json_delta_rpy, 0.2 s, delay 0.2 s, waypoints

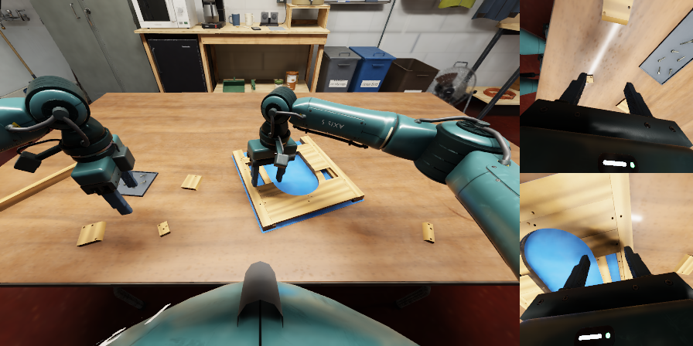R 480 -19 48, -3 9 -100, -34 93 10, 62. L 382 290 99, 1 1 -100, 96 29 1, 68. Base. Head 0 44. Camera 111 0 428, 72 0 -69, 0 -100 0

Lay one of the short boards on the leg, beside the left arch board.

{"right": {"position": {"x": -9.9, "y": -50.0, "z": 30.0}, "rotation": {"roll": -0.6, "pitch": -0.2, "yaw": -0.1}}, "left": {"position": {"x": 50.0, "y": -29.9, "z": -10.0}, "rotation": {"roll": 0.0, "pitch": 0.1, "yaw": -9.8}}, "base": {"forward": 0.0, "left": 0.3, "turn_left": 0.0}, "head": {"pan": 0.2, "tilt": 0.0}}
